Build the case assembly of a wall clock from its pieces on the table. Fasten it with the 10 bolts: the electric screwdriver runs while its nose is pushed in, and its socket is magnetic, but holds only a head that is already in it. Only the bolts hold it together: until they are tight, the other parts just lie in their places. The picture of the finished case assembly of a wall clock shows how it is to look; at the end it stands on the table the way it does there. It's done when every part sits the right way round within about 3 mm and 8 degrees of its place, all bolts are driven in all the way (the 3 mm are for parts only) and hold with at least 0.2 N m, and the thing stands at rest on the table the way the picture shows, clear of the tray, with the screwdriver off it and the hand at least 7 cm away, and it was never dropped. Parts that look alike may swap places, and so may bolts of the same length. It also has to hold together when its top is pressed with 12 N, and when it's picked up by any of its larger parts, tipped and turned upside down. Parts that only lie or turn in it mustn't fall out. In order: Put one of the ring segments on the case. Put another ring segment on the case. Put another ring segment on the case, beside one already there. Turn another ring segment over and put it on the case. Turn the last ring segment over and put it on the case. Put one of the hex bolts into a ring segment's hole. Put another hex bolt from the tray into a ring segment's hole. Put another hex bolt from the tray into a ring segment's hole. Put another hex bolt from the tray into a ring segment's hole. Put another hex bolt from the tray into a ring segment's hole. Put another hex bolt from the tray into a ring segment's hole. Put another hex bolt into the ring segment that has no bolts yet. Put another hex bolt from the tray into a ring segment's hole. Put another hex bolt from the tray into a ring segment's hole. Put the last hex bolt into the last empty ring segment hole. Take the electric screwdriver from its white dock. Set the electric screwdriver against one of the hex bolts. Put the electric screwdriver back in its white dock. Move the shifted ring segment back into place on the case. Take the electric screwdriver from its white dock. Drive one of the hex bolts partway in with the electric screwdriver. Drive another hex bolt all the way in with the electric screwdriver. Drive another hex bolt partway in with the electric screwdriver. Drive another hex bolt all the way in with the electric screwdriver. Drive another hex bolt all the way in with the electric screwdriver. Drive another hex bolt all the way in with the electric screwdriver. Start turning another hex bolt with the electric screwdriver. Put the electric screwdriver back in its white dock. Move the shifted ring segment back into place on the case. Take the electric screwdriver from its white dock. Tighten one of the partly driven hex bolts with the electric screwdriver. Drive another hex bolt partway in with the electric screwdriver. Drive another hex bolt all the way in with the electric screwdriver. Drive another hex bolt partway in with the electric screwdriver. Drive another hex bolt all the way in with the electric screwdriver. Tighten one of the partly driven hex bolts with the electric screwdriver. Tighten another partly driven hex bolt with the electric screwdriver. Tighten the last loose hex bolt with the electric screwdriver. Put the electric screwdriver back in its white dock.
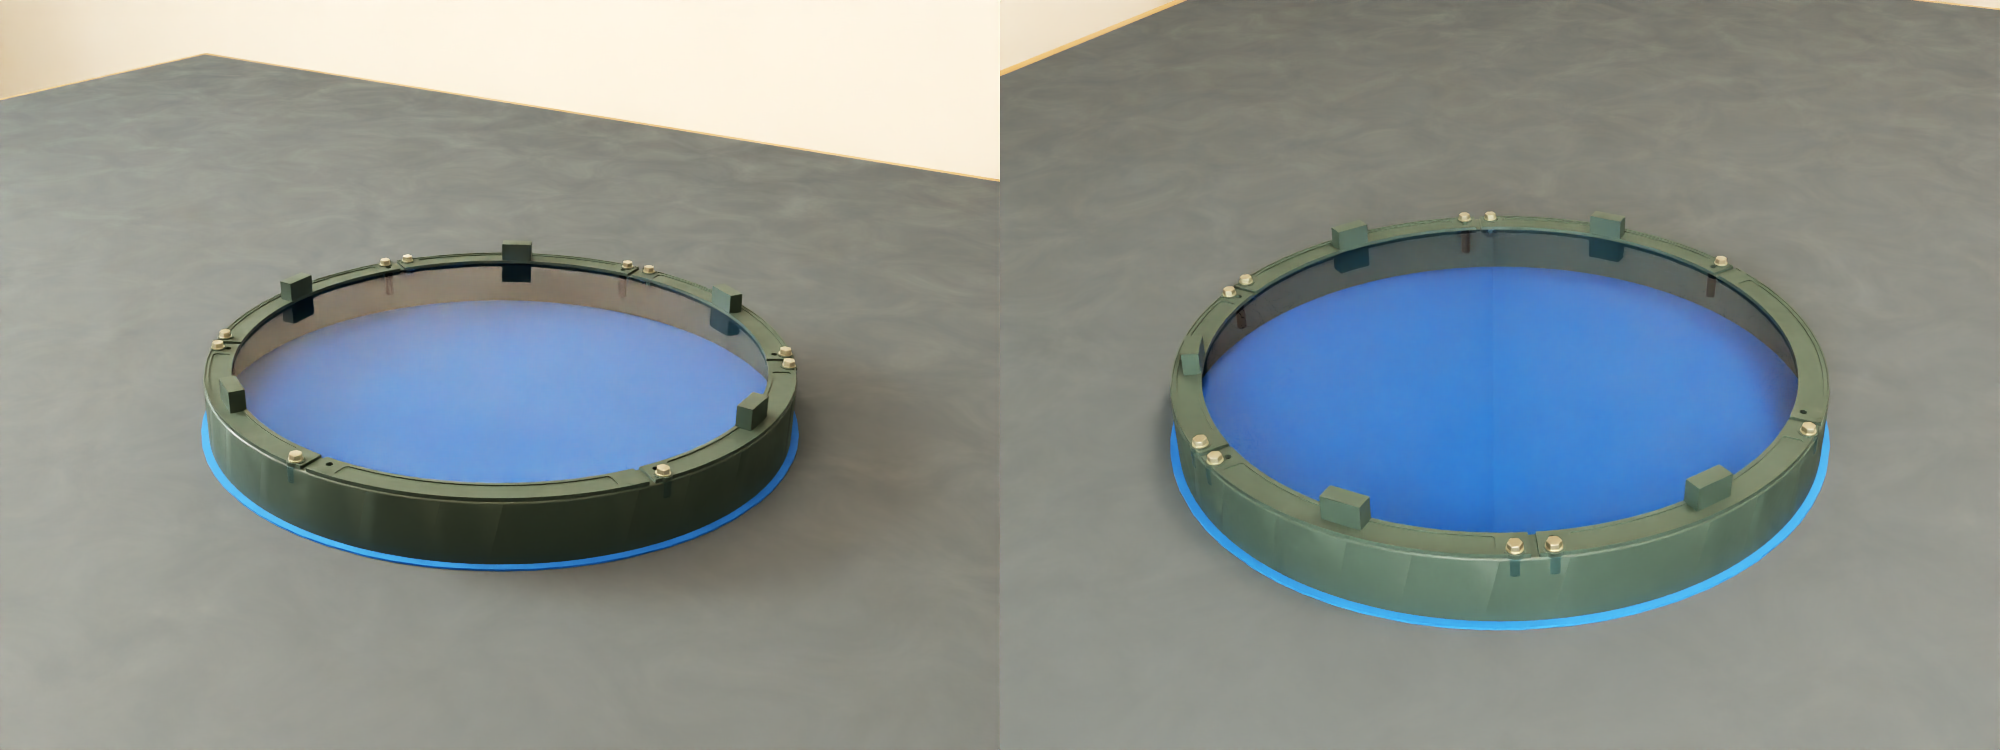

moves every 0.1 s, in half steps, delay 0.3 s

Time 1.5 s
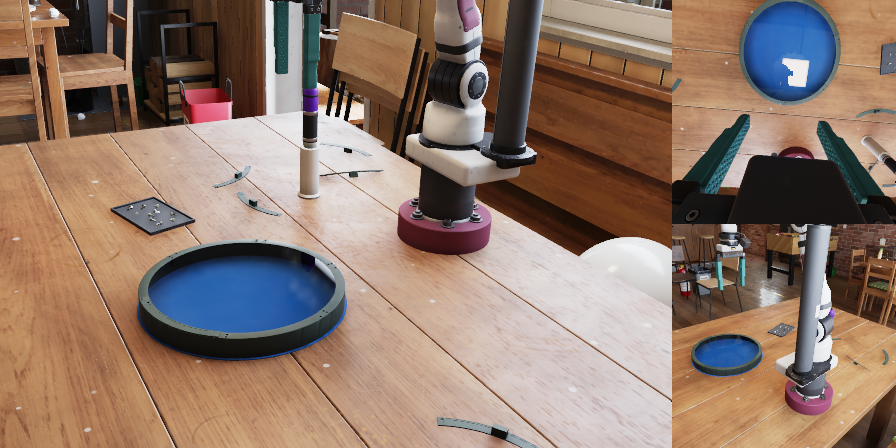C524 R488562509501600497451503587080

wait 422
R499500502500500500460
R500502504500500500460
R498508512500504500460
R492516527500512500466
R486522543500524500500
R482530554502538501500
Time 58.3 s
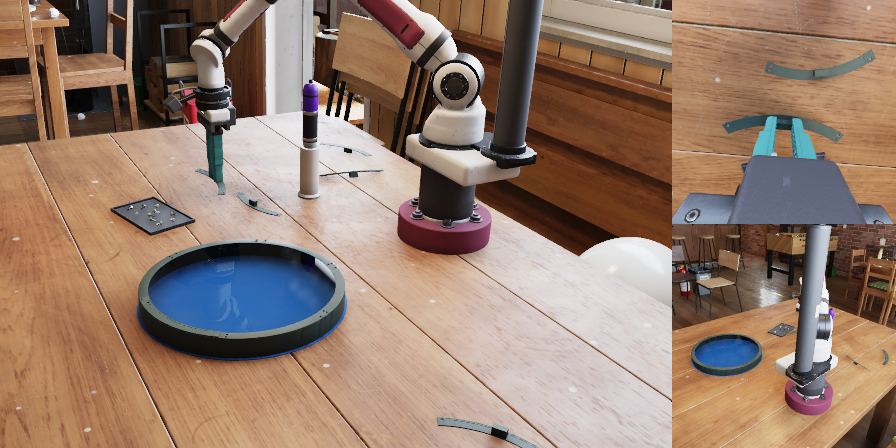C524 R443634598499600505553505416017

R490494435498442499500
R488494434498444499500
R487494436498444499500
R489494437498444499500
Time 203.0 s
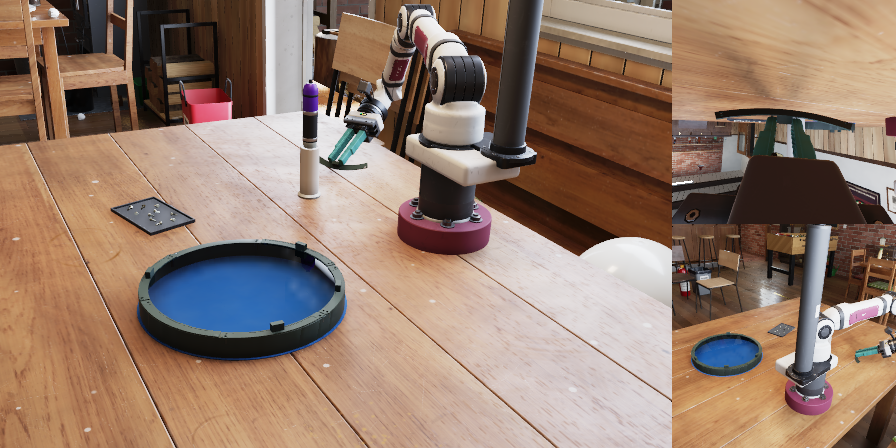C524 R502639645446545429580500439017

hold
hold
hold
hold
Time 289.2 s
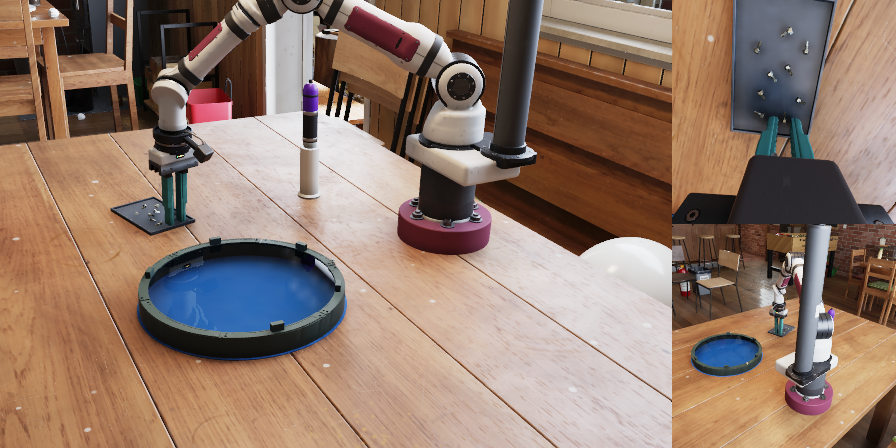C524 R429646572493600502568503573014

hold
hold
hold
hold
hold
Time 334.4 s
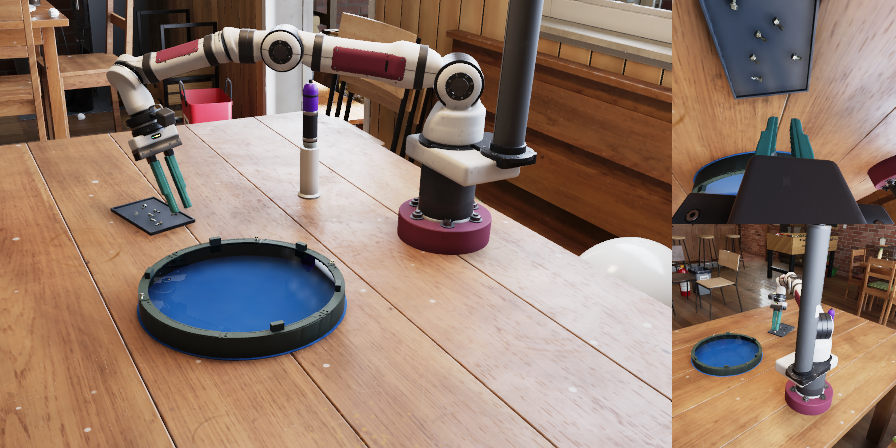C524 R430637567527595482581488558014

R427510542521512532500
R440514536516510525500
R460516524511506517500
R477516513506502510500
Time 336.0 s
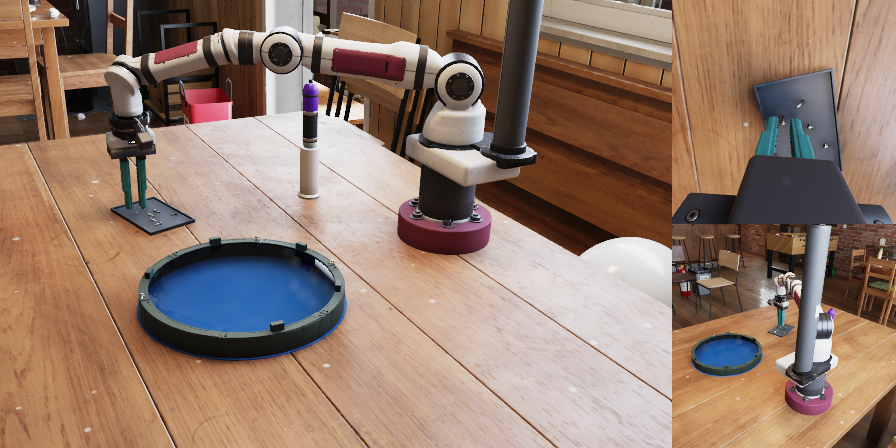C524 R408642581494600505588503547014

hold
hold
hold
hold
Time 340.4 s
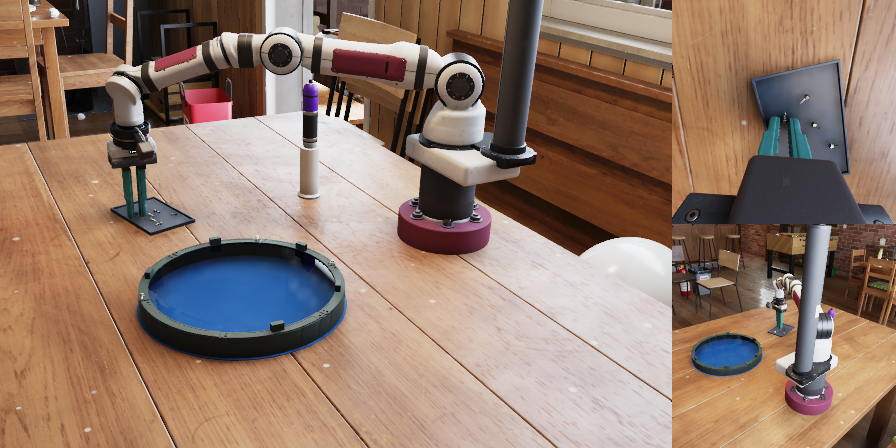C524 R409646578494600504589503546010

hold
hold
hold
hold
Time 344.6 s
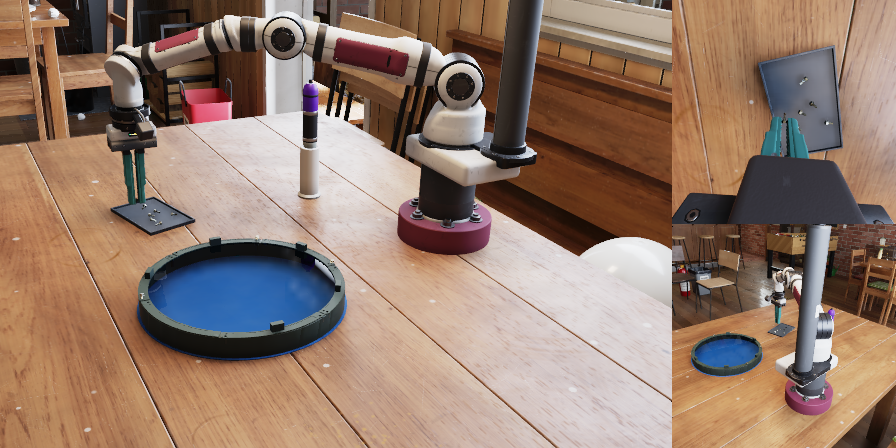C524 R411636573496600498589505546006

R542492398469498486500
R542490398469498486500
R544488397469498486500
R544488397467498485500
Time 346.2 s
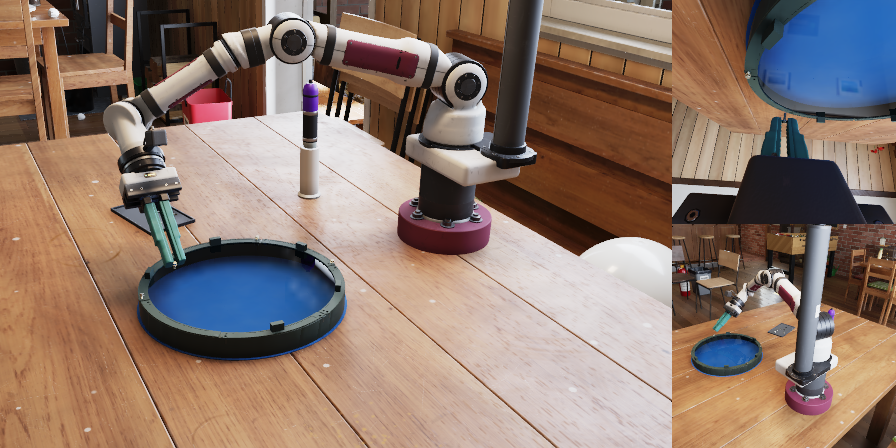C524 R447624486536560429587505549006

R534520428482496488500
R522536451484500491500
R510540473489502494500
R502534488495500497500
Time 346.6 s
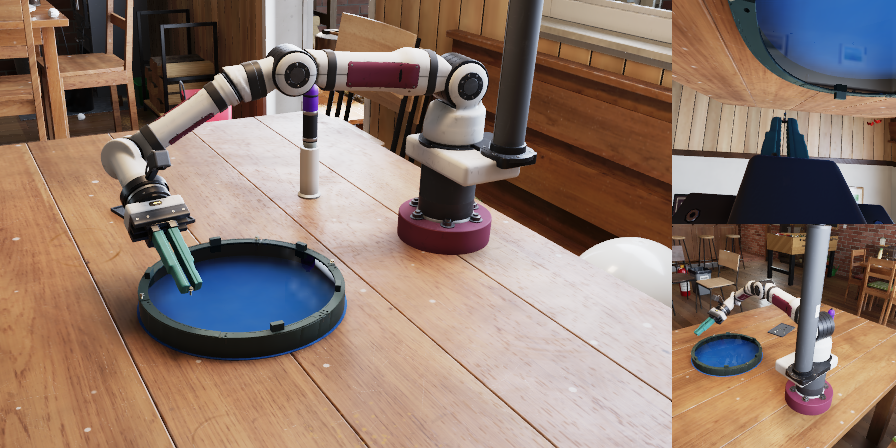C524 R456622466547542423585504553006

R500522496496500498500
R501514498
hold
hold
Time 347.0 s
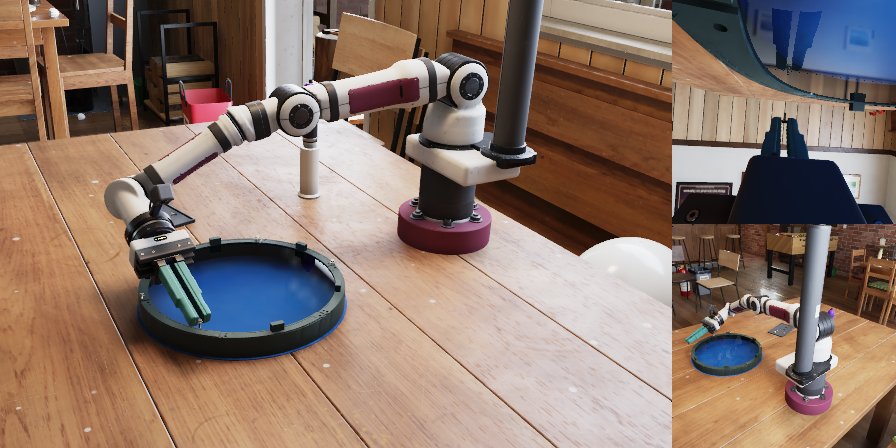C524 R459629459549534420584504554006

hold
hold
hold
hold
hold
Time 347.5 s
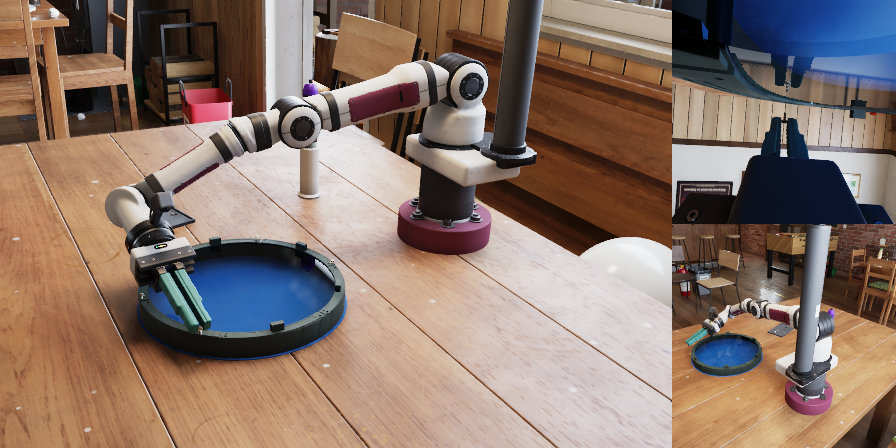C524 R459631459549533420584504553006

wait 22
R504500502
R512500507
R522502510
R529504513
R529504513
R523504512
R516506509
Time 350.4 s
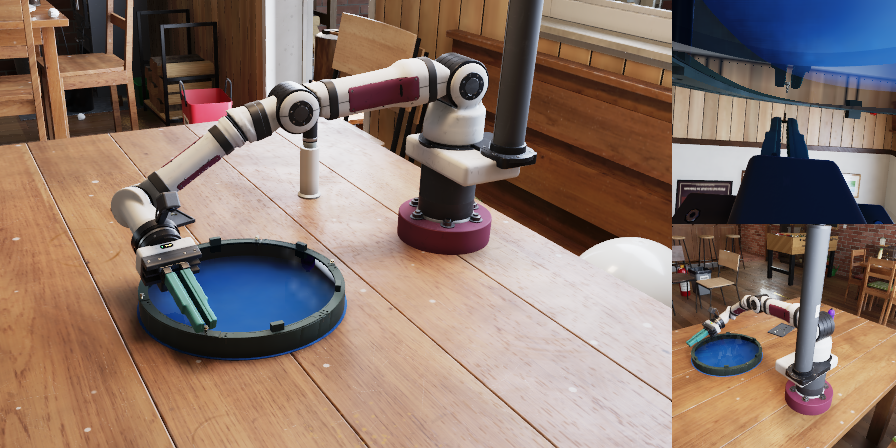C524 R462631460549533419585504553006

R509508505
R504508502
R502506501
R500504500
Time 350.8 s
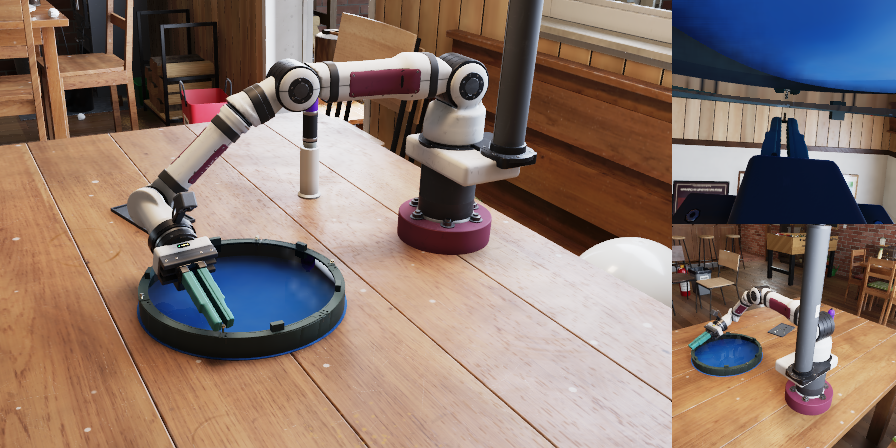C524 R467632463549533419585504553006

R499502497
hold
R501500498
R503500499
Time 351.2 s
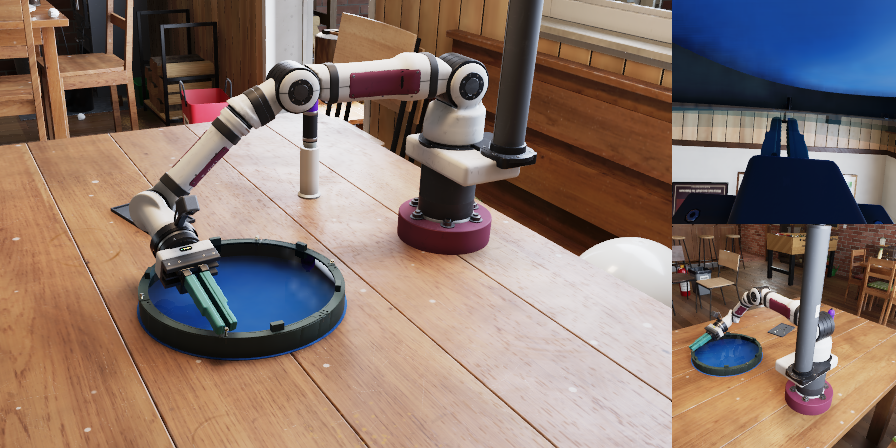C524 R467634463549533420584504553006

R502500501
hold
R499500502
hold
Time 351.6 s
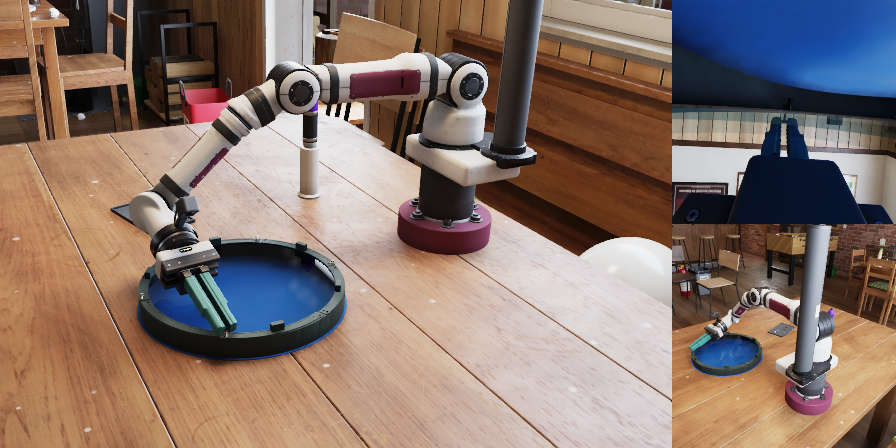C524 R467634462549533419584504553006

R498502499
R498502499
hold
R502500501
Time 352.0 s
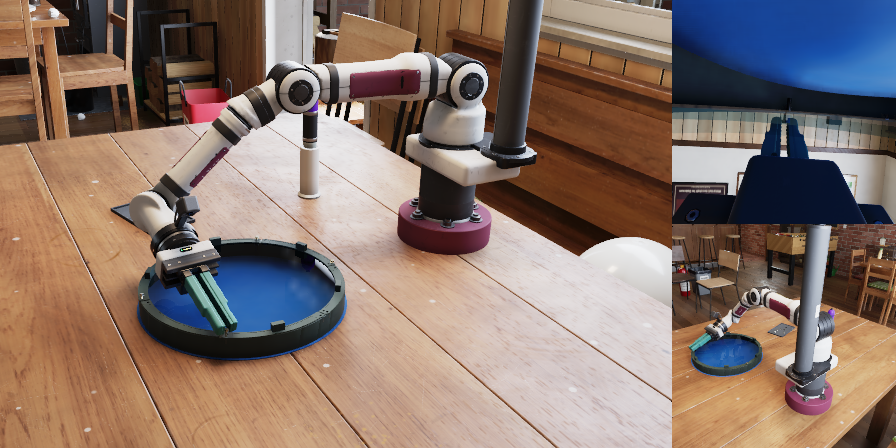C524 R467634463549533420584504553006

R502502501
hold
R500502500
hold
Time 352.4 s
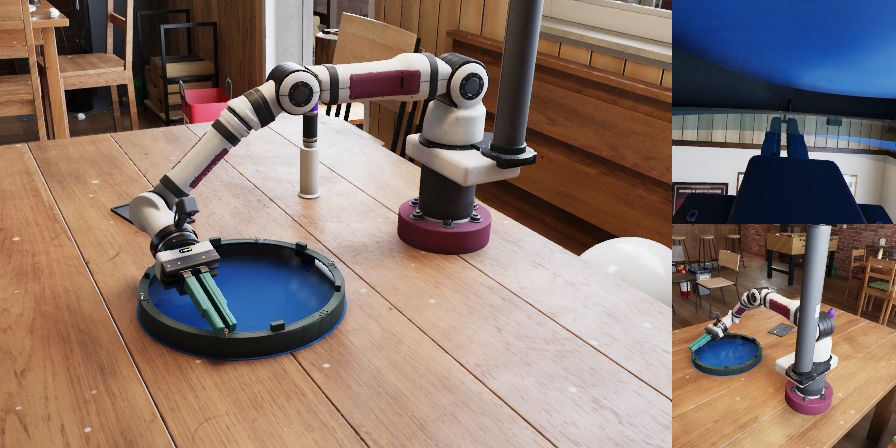C524 R467634463549533420584504553006

hold
hold
hold
hold
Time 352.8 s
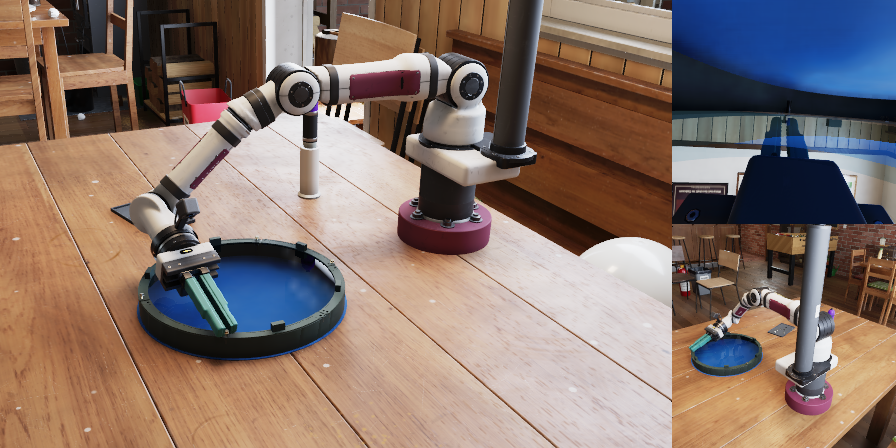C524 R467634463549533420584504553006

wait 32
R500502500500500500514
R500502500500500500505
hold
hold
hold
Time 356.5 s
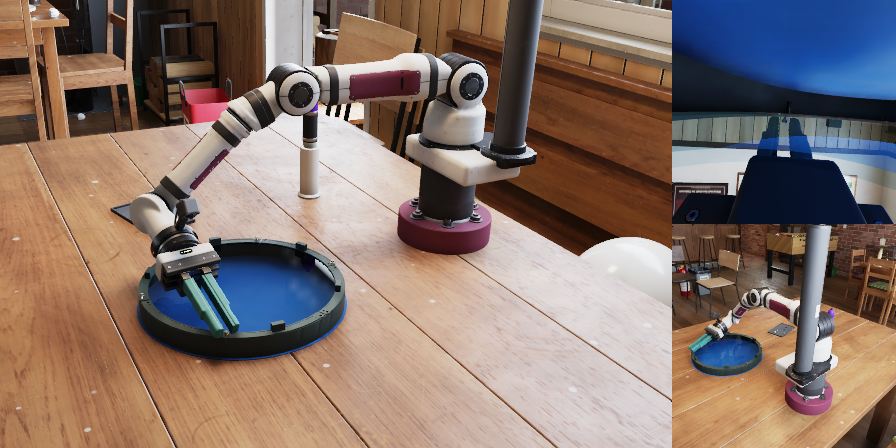C524 R467635463549533420584504553019

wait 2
R500496500
R499488502503500499500
R498472504508502498500
R494460511512504495500
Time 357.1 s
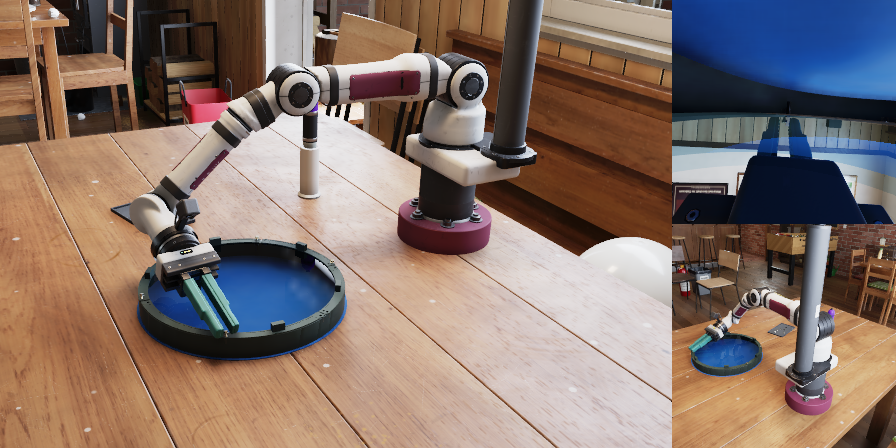C524 R467635463549533420584504553011

R488458530517506493500
R480466553523508492500
R474480573531512489500
R471494582536516488500
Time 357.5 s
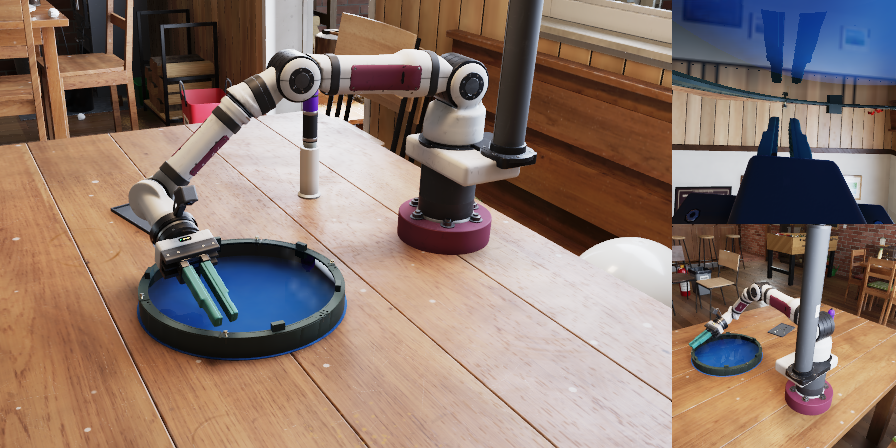C524 R466628465548537421586498551011

R469502588537520486500
R470506589539522487500
R470508589541522488500
R469510588541524488503
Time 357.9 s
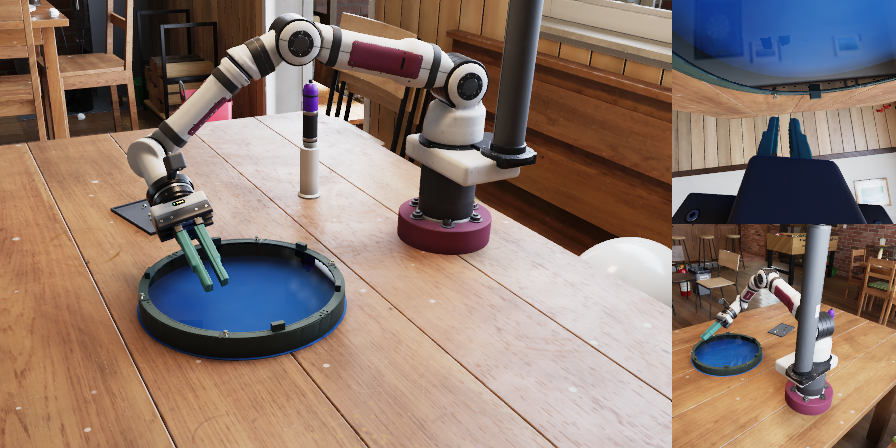C524 R462625478544549425589483542011

R470512586541526488500
R470510586541526488500
R467508587542528489500
R466508588541530491500
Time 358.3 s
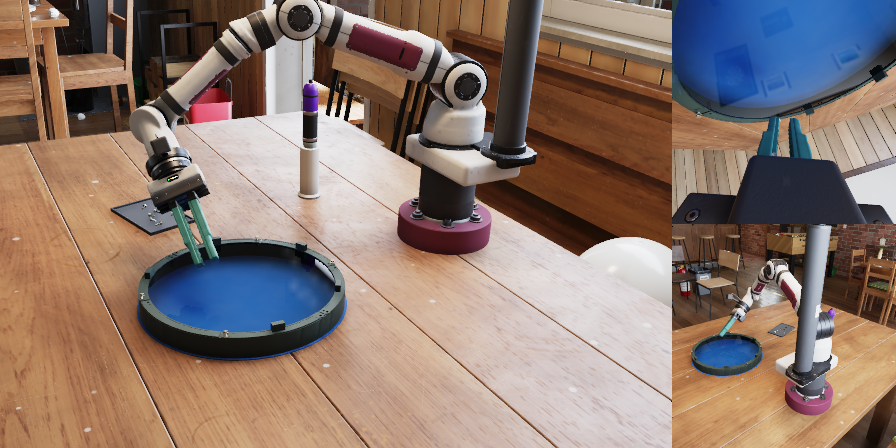C524 R455626497537565434592466518011

R469508588541530492500
R470510586540532494500
R468508585539534496500
R468506585538534498500
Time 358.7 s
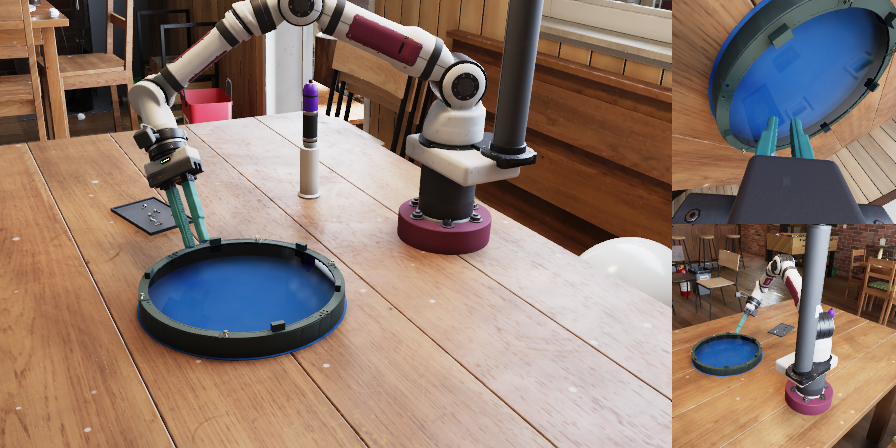C524 R448628515530580448590458487014

R469506588537534499500
R468506589536534501500
R467504591535536503500
R464504592534536505500
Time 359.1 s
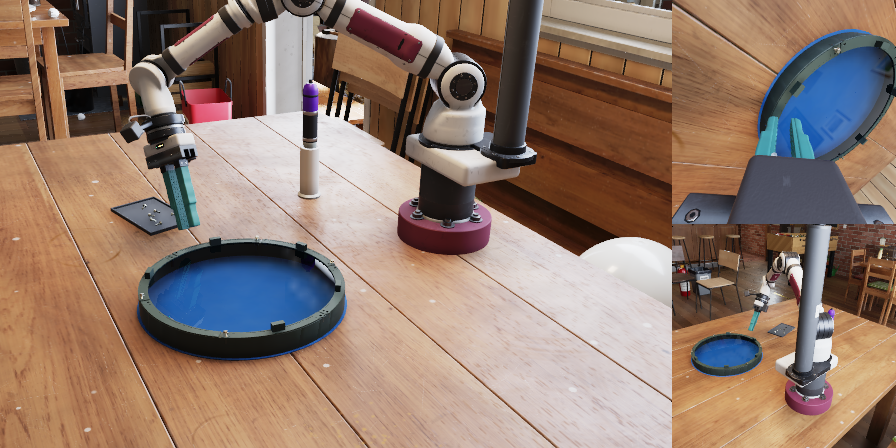C524 R441630534523591464581462455014

R465504595531536505500
R467506596529534505500
R466512597528534506500
R465520590525532509500
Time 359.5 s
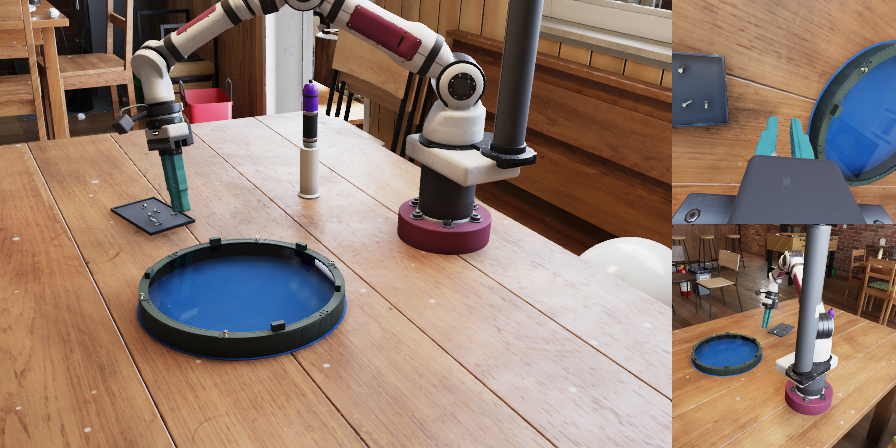C524 R434631553515597483566477428014

R470534572520526509500
R477542551517520507500
R488540527512512504500
R497530510507506504500
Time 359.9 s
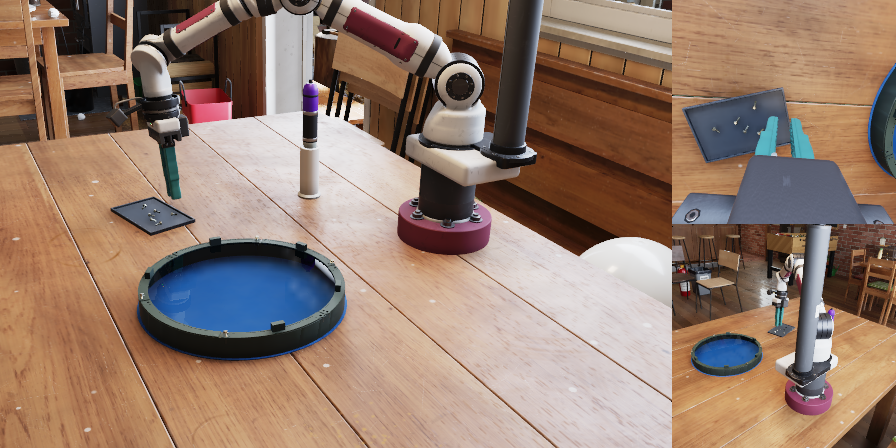C524 R427634576507600500544497410014

R501518503
R502510501
R500506500
hold
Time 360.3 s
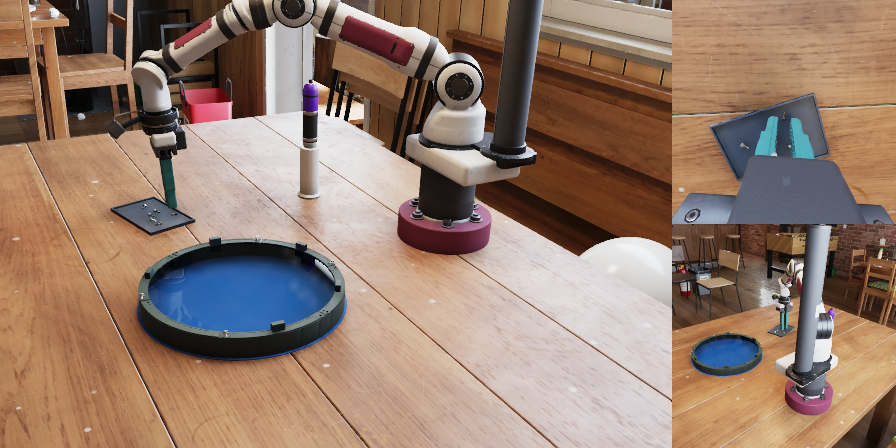C524 R425641581505600506537504407014

hold
hold
hold
hold
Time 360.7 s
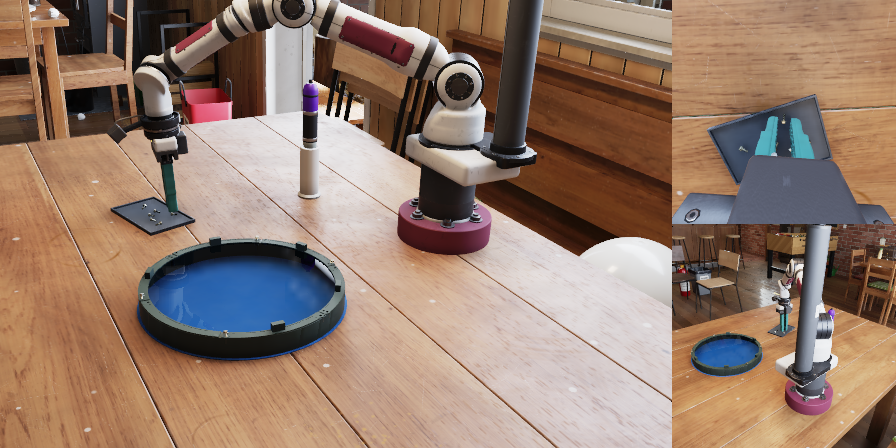C524 R425643581505600507536504407014

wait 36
R498500499500502500500
R498502499
R495508497500506500500
R491514495500508500500
R492516498
R497514501500502500500
R499508502
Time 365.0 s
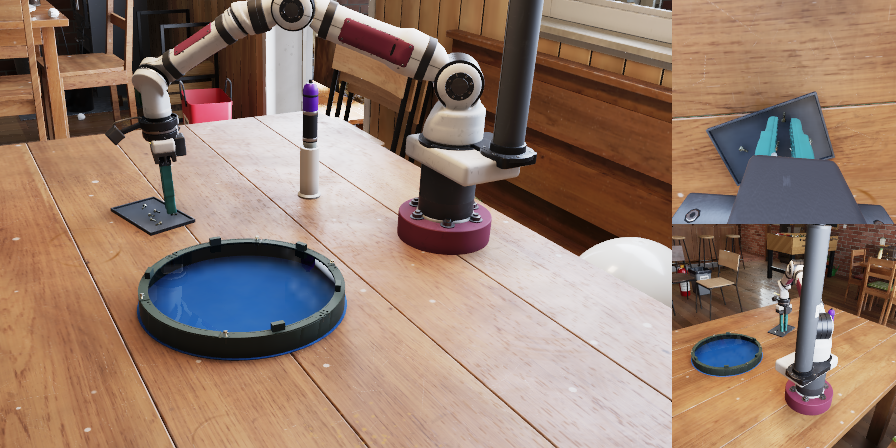C524 R424644580505600506533504406014

R500504500
hold
hold
R500502500500500500486
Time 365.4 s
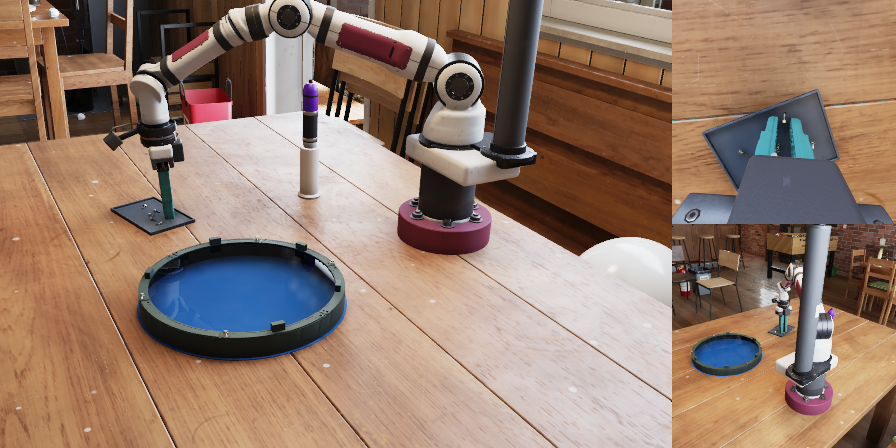C524 R423646580505600506532504405014

hold
hold
hold
hold
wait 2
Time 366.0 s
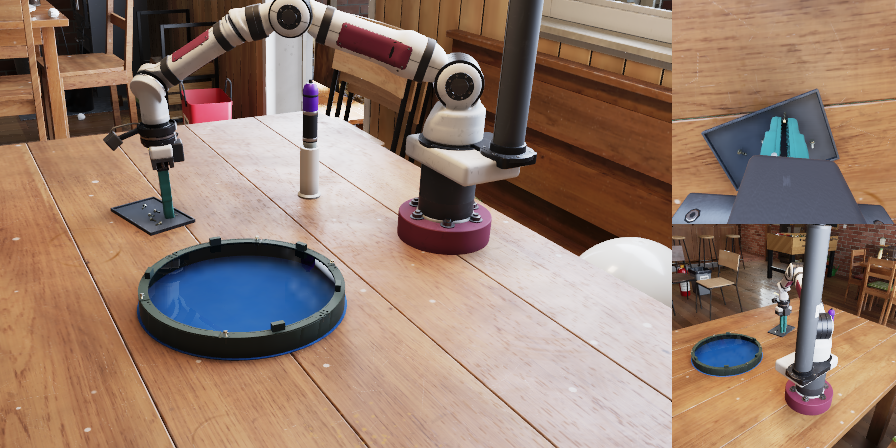C524 R423646580505600506532504405006

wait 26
R500500500
R500496500
R501484498498498499500
R503464495496492498500
R510452482494486494500
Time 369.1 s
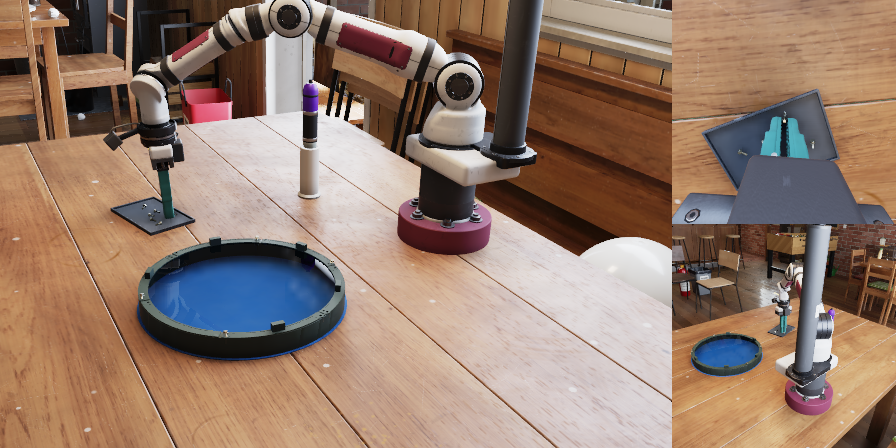C524 R423646580505600506532504405006

R522450464490480490500
R535456444483472489500
R546468427480466487500
R551480418478462486500
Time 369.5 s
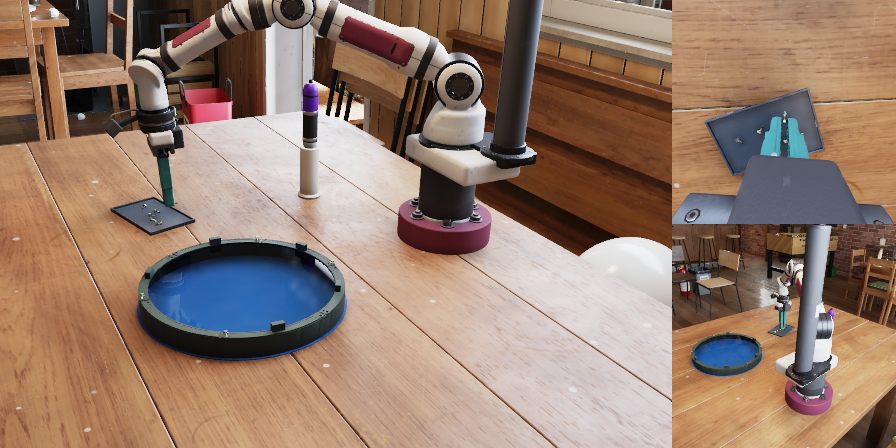C524 R425638578507600503539501408006

R554488418475460487500
R554492420473460488500
R553494424473458488500
R553494424470458488500
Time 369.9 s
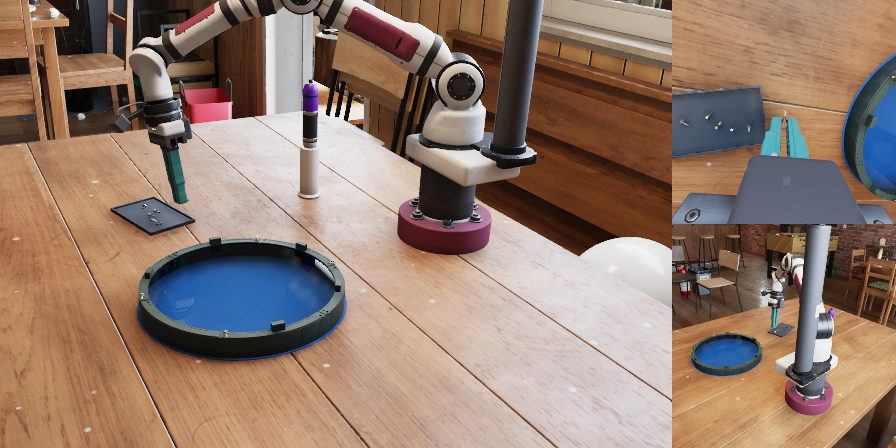C524 R434632562516599493560485422006

R553494424467460489500
R550494425466460491500
R549492426465460493500
R547492425463460493500
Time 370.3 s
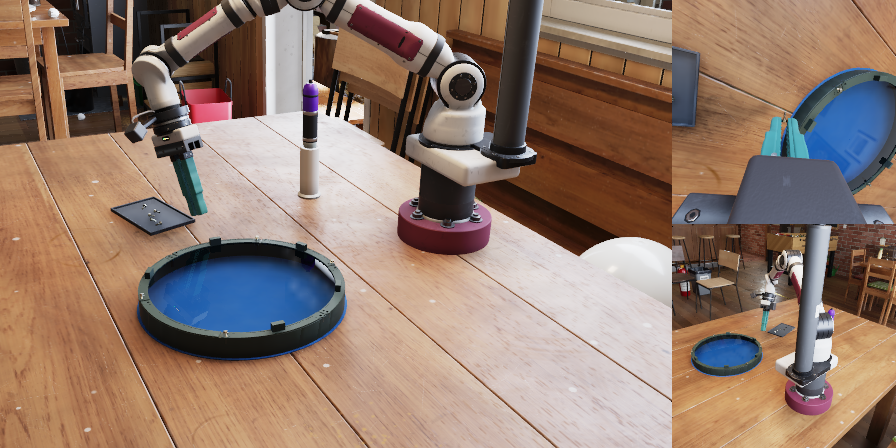C524 R445631545527594480579466449006

R548492424462462495500
R547492425461462497500
R549490426458464498500
R551490427458464498500
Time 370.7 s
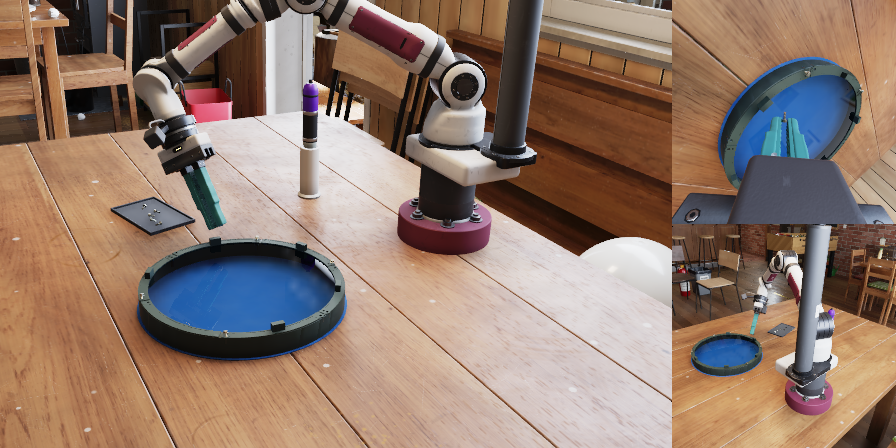C524 R456629529539586467587454484006

R553490427458466498500
R551490427457468500500
R548490428456468501500
R546488427456470501500
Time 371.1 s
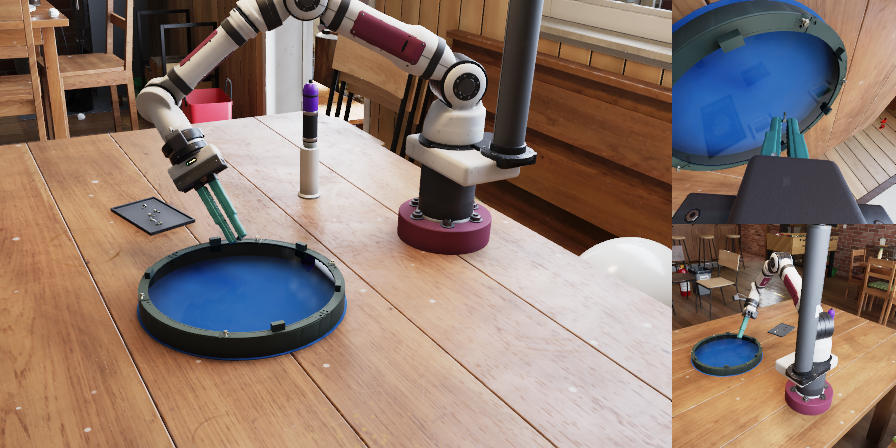C524 R466626513551574456586454521006

R547488425457470500500
R548488424457472500500
R551490423456474501500
R551494423458476502500
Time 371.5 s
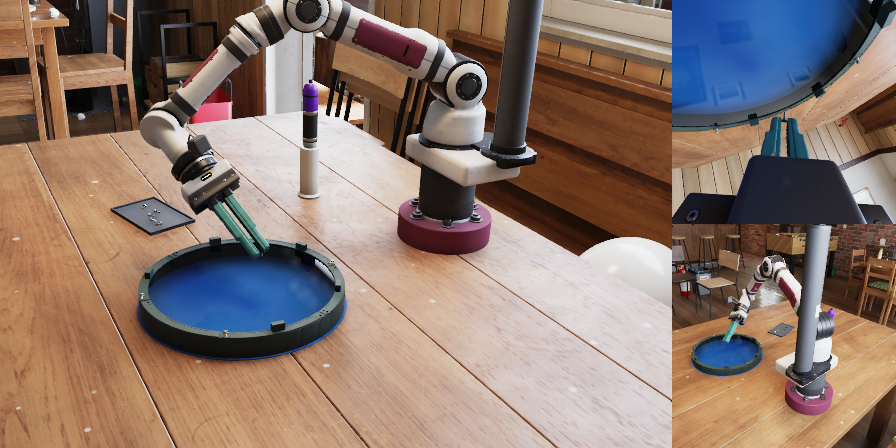C524 R478623495563558448576468557006

R550502420461478501500
R542516430465482502500
R531532451470488500500
R518538471478494499500
